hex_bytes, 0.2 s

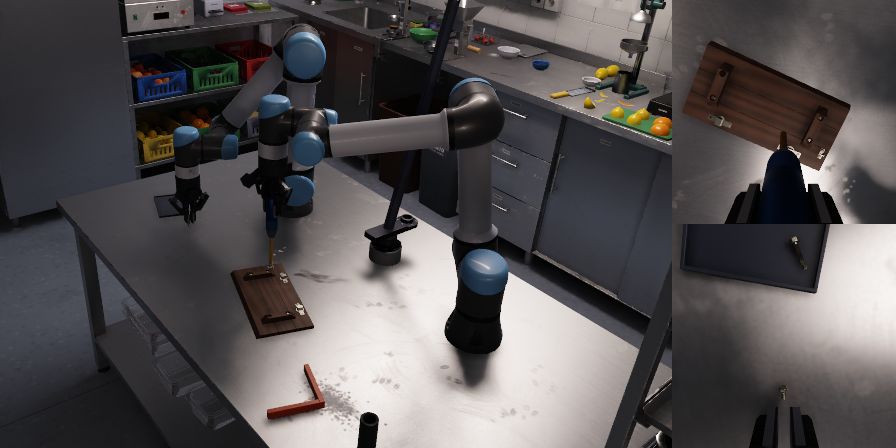R -413 1087 1905, 0 100 0, 87 1 50, 8. L -123 859 1579, -1 100 0, -70 -1 71, 32. Camera 1892, 3 50 87, 100 -5 0

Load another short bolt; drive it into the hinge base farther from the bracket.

8008008008008007EBE4F800800800800800800BC5
